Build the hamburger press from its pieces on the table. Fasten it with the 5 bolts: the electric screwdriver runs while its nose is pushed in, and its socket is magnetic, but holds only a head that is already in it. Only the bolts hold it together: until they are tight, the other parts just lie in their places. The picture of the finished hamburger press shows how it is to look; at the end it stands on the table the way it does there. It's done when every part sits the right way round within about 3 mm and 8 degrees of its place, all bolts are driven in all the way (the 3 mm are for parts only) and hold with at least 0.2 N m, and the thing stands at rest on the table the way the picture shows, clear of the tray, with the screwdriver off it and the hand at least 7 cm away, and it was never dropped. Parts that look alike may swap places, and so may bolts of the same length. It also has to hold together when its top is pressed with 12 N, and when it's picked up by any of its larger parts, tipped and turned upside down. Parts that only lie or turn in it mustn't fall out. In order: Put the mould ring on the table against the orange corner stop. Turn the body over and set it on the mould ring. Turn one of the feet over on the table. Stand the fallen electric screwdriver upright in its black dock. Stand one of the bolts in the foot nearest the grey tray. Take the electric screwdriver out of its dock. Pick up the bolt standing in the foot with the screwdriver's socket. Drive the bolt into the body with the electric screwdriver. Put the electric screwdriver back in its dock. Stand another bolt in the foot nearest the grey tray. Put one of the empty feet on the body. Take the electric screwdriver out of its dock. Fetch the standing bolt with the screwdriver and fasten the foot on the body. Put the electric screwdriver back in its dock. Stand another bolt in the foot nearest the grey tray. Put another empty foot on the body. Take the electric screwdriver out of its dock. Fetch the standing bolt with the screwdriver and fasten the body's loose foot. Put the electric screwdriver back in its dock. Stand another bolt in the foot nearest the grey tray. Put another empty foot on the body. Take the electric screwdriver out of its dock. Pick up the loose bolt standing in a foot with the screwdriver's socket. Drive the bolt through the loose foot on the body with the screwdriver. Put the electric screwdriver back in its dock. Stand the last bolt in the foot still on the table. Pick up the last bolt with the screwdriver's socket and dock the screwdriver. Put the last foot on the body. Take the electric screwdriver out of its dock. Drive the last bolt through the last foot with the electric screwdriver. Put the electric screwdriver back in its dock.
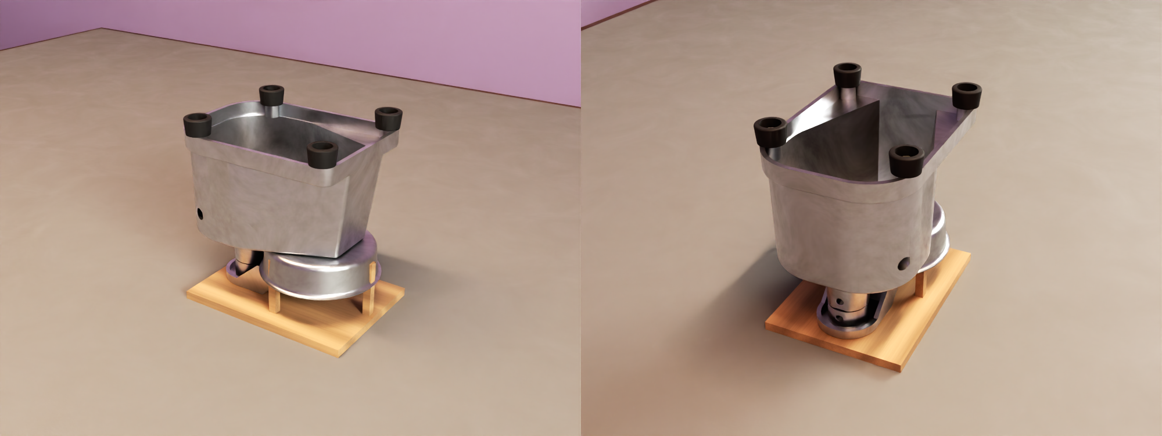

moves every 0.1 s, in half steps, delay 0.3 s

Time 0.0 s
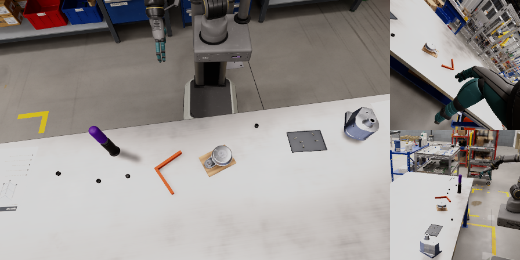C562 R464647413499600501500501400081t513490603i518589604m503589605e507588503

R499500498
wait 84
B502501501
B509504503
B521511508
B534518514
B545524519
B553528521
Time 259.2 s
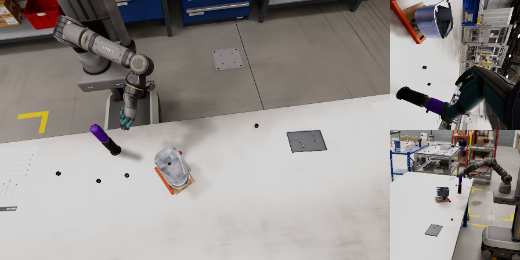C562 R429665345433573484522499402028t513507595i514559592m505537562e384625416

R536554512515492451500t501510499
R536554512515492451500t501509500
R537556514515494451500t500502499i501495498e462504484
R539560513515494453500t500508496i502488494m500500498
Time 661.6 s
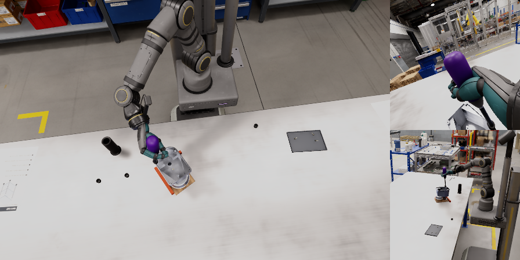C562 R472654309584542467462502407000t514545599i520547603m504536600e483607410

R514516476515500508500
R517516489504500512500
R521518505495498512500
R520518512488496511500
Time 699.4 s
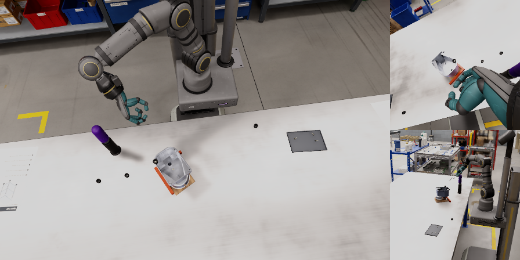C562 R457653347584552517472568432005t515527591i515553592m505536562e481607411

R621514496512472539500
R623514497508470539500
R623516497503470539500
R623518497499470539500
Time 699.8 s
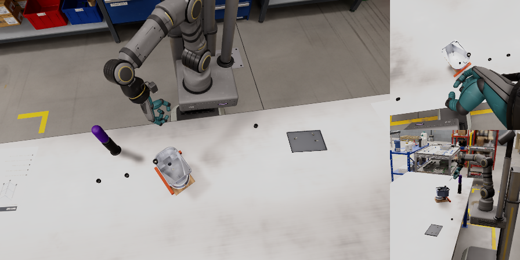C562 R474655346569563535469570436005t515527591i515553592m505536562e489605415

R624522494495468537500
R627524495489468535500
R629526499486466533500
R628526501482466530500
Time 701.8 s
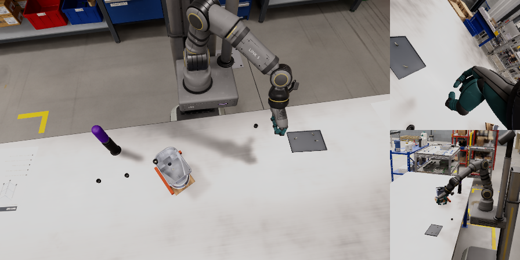C562 R571684345493599510525511404005t515527591i515553592m505536562e504607407

R591588501493474492500
R576590498494484494500
R554582496
R536570494
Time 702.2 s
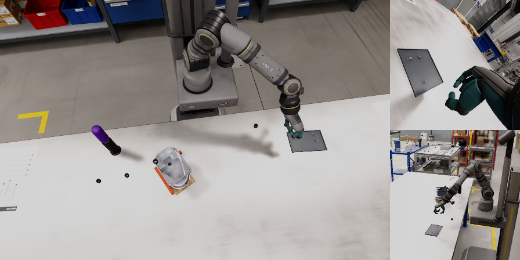C562 R590697345497600502545503411005t515527591i515553592m505536562e511612395

R518548495
R507526496
R501510497
hold
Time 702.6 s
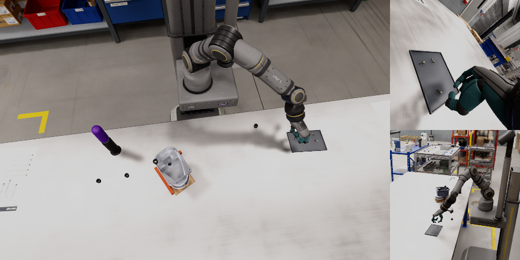C562 R599709345499600501550501413005t515527591i515553592m505536562e520620388

R497500499500498500500
hold
hold
hold
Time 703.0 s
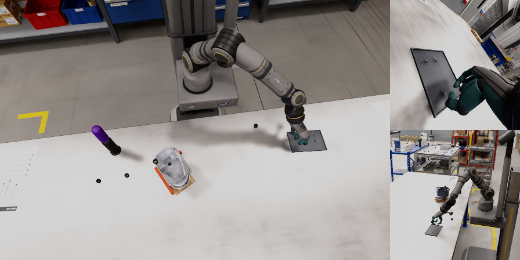C562 R600712345499600500550501413005t515527591i515553592m505536562e522622387

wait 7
R501502502
R503506505500496500500e499504494
R503512510500494500500
R505516513500492500500
R505518513500492500500
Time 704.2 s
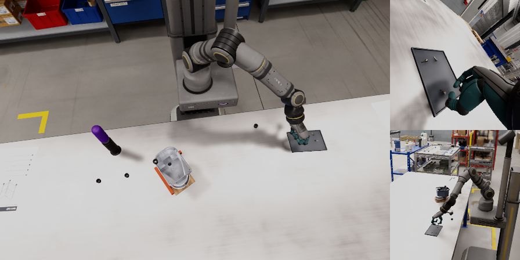C562 R600712345499600500550501414005t515527591i515553592m505536562e522622387

R504518512500492500500
R501516506
R500512504
hold
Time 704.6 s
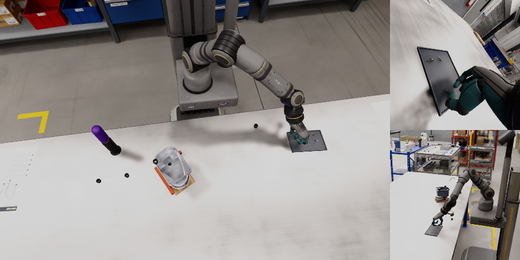C562 R601714347499600500553501415005t515527591i515553592m505536562e523623386

R500502500
hold
hold
hold
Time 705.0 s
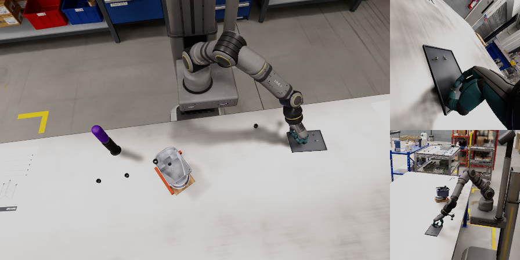C562 R601716348499600500555501417005t515527591i515553592m505536562e523624386

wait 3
R497500499
hold
Rt500502500i500498500
Rt500503499i500498499
R498500501t500506498i500496498m500500498
Rt500506497i500495497m500500497
Rt500505498
Rm500500497
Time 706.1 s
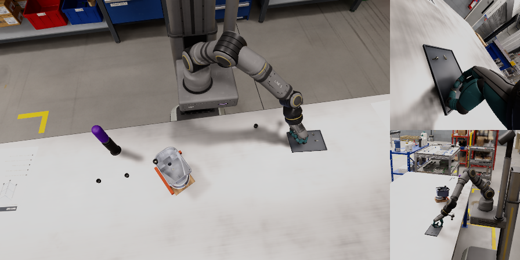C562 R601717348499600500555501417002t515529590i515551591m505536562e524624386

R499500498t500502500i500498500m500500497
Rt500502500i500498500
Rt500503500m500500497
Rt500503499i500497499
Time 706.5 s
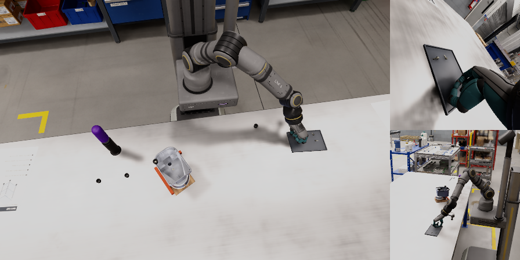C562 R601717348499600500555501417000t515534588i516547589m505536558e524624386

R497500499m500500498
Rt500502500i500498500m500501498
Rt500501500i500499500
R497502499t500500501m500501500
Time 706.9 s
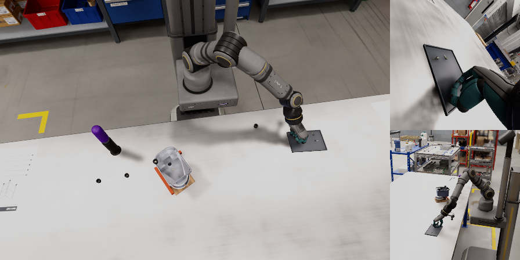C562 R601717348499600500555501417000t515535589i516547590m505536555e524624386

Rt500499500i500500501m500500502
Rt500499501m500500503
R497500499m500500504
Rt500502499i500498499m500500502
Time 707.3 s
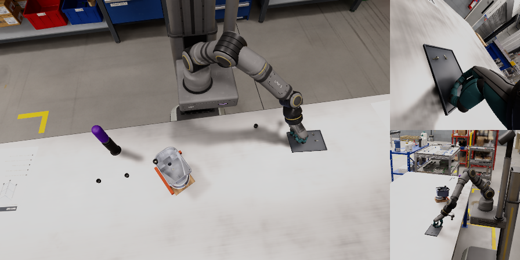C562 R601717348499600500555501417000t515535589i516546590m505537554e524624386

hold
Rt500503499
R500500500m500500499
hold
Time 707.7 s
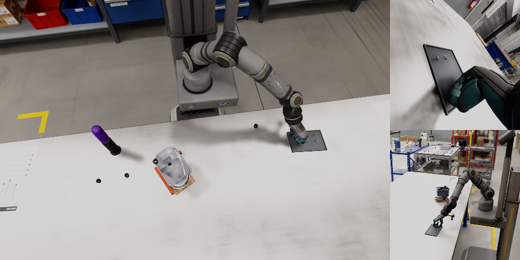C562 R601717348499600500555501417000t515534589i516546590m505537557e524624386

hold
hold
hold
hold
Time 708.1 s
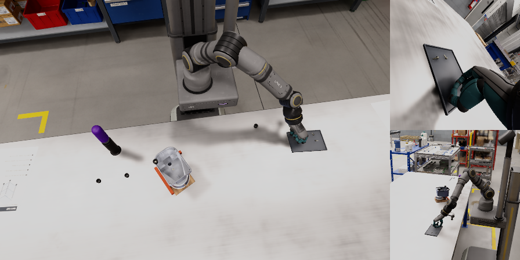C562 R601717348499600500555501417000t515535589i516546590m505537556e524624386

R497494499
R497488499
R495480496i501497499m500500499
R493474495m500500498
R491472491
R489472492
R490478494i500498499
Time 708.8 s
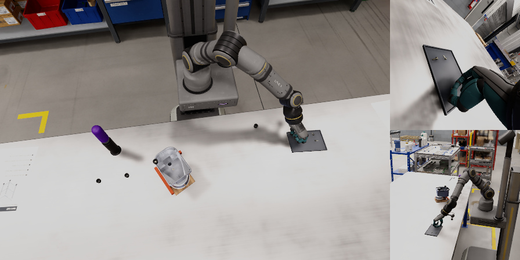C562 R601716348499600500555501417000t515535589i516546591m505537556e523624386

R494486497
Rm500500501
hold
Rt501502499
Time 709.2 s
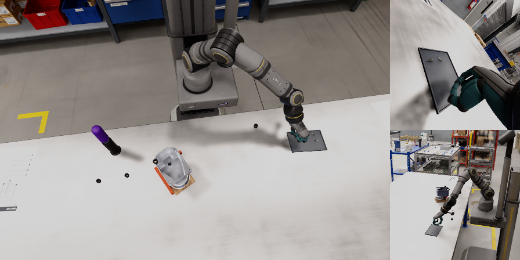C562 R600712347499600500555501417000t515535590i516546591m505537554e521622387

hold
hold
hold
hold
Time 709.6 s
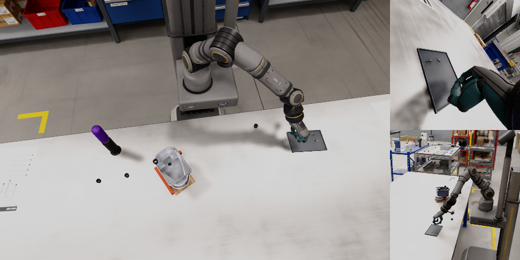C562 R600711346499600500555501417000t515535590i516546591m505537555e521621387

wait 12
R496492500
R490476503500504500500
R477460508500512500500
R458454516500524500500
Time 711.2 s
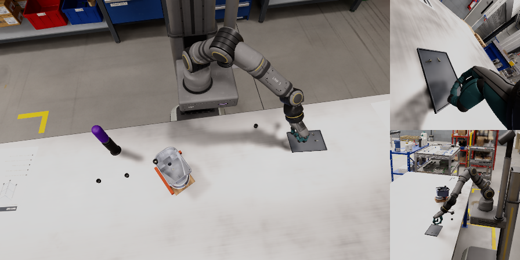C562 R600711346499600500555501417000t515535590i516546591m505537555e521621387

R443458524502534499500
R431468528500542500500
R430476531500544500500
R432484530500546500500
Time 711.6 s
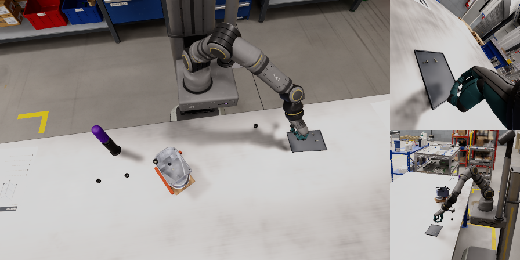C562 R597707348499600500551501414000t515535590i516546591m505537555e518618390

R432490530500546500500
R432494530500546500500
R429496529501546502500
R429498529501546502500
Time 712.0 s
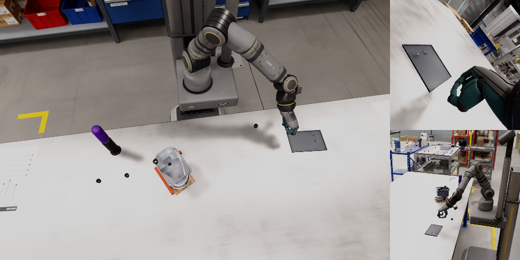C562 R587702352500600500530501405000t515535590i516546591m505537555e514612398

R428500527501546502500
R428504530500546500500
R426510531500544500500
R426520531500540500500
